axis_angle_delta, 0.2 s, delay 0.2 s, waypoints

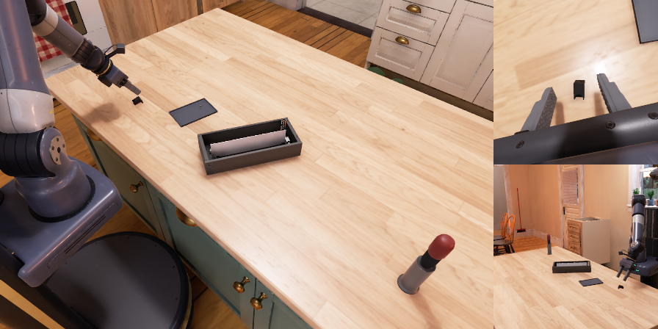R 497 181 75, 52 -15 -84, -27 -96 0, 59. Base. Camera -132 -682 748, 58 35 -74, 53 -85 0

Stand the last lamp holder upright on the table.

position: -0.4 0.5 -1.0; rotation: -0.25 -0.42 -0.87 12.3; gripper: 3.0
base: 0.0 0.1 0.0
